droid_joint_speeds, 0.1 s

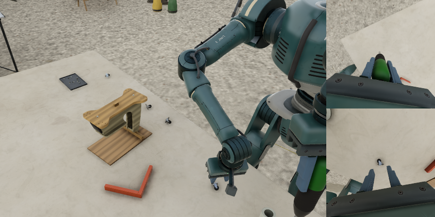R joints 75 3 -106 77 -96 89 16, 392 -13 79, -15 -29 -94, 88 -47 0, 35. L joints 111 43 -91 86 97 -106 97, 510 264 424, 7 12 -99, 82 -58 -1, 34. Torso joints 449. Base. Camera 892 355 800, -48 -64 -60, -80 60 0

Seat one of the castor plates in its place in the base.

[-0.13, -0.03, -0.08, -0.12, -0.09, -0.12, -0.03, 0.68, 0.00, 0.00, 0.00, 0.00, 0.00, 0.00, 0.00, 1.00, 0.000, 0.000, 0.000, 0.00]
